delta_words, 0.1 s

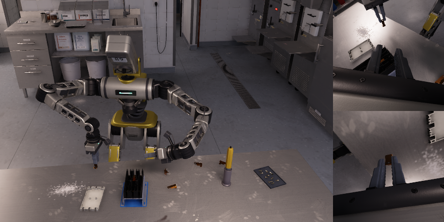R -365 1018 1289, 1 100 -5, -16 -5 -99, 13. L -84 910 1188, -82 43 38, 56 46 69, 26. Base. Camera 1864, 0 49 87, 100 0 0

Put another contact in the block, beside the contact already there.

R right 24 up 13 near 7 tipnear 5 ccw 18 close 5 L left 2 down 2 away 1 B500500500
